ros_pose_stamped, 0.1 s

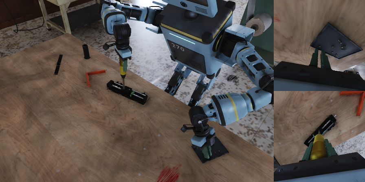R 491 -143 214, 0 0 -100, -34 -94 0, 35. L 519 436 34, 2 47 -88, -100 5 1, 10. Base. Camera 1092 535 879, -53 -50 -68, -70 72 1
right_pose: {position: {x: 0.4912, y: -0.1429, z: 0.2143}, orientation: {x: -0.985, y: 0.175, z: -0.002, w: 0.000}}
right_gripper: {position: 0.0351}
left_pose: {position: {x: 0.5185, y: 0.4360, z: 0.0337}, orientation: {x: -0.669, y: 0.702, z: 0.170, w: 0.174}}
left_gripper: {position: 0.0098}
base: {forward: 0.0000, left: 0.0000, turn_left: 0.000}

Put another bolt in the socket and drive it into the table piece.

right_pose: {position: {x: 0.4912, y: -0.1429, z: 0.2118}, orientation: {x: -0.985, y: 0.175, z: -0.001, w: 0.000}}
right_gripper: {position: 0.0251}
left_pose: {position: {x: 0.5200, y: 0.4374, z: 0.0292}, orientation: {x: -0.669, y: 0.702, z: 0.170, w: 0.174}}
left_gripper: {position: 0.0099}
